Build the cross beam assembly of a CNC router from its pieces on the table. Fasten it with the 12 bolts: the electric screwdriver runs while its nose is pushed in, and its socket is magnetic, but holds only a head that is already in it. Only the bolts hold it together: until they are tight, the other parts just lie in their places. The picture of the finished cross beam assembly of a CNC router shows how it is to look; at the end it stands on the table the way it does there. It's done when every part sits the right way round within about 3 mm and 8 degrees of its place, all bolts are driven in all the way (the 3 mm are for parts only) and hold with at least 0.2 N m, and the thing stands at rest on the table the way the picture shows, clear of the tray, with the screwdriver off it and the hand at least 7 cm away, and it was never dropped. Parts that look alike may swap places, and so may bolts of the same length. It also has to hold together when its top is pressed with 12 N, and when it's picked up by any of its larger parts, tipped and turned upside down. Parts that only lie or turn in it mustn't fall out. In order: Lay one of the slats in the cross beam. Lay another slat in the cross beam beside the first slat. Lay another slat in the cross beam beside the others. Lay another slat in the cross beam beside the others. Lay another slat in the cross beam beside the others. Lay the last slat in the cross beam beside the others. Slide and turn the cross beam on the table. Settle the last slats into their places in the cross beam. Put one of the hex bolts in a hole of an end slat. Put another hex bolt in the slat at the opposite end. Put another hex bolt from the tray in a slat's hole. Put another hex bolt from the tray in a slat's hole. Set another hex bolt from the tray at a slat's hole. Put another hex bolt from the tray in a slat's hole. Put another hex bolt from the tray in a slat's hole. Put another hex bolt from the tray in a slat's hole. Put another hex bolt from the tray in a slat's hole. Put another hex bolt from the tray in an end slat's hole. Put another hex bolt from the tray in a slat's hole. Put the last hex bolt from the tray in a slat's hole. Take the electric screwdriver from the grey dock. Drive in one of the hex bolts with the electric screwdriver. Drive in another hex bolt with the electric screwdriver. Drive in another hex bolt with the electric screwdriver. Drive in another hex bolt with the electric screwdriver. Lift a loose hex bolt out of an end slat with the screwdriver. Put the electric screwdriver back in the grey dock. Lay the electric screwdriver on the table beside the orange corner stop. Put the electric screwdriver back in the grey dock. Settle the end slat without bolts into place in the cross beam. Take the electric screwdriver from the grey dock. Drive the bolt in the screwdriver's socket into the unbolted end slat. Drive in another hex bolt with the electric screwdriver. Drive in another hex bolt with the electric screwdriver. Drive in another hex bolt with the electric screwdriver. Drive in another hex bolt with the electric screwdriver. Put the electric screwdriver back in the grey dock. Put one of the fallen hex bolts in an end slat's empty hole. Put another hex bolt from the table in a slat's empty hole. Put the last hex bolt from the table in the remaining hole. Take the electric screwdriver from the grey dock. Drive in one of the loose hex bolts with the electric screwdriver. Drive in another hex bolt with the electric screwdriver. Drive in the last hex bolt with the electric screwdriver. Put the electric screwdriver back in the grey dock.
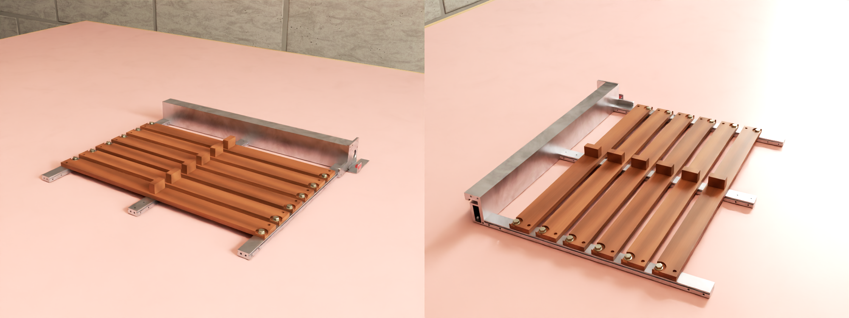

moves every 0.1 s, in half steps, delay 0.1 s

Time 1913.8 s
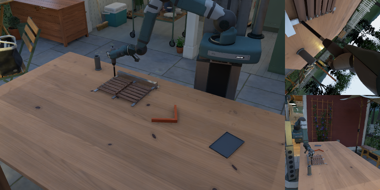C534 R445674642442516580421513440000t535563603i520536569m505535570e529576608

R500500500
hold
hold
R500500500
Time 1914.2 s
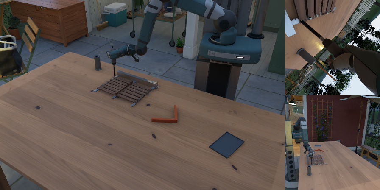C534 R446674642442516580421512440000t535563603i520537569m506535570e529576608

hold
hold
hold
hold
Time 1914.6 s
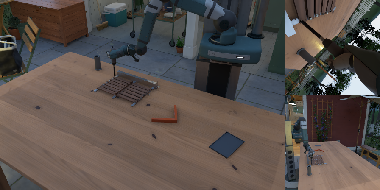C534 R445674642442516580421512440000t535563603i520537569m506535570e529576608

hold
hold
hold
hold
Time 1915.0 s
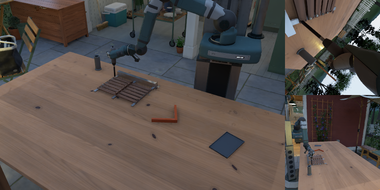C534 R445674642442516580421512440000t535563603i520537569m506535570e529576608

hold
hold
R501498497
hold
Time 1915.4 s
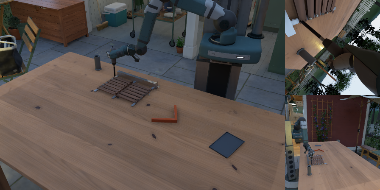C534 R445674642442516580421512440000t535563603i520537569m506535570e529576608

Rm500508484
R502498499
hold
hold
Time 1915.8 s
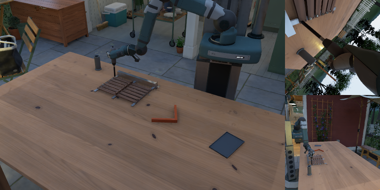C534 R446674642442516580421512440000t535563603i520537569m505535570e529576608

R499500498
hold
R502502499
hold
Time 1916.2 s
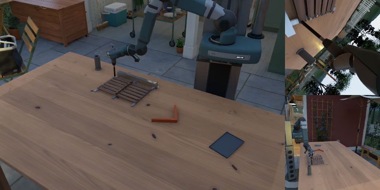C534 R445674642442516580421512440000t535563603i520537569m505535570e529576608

hold
hold
hold
hold
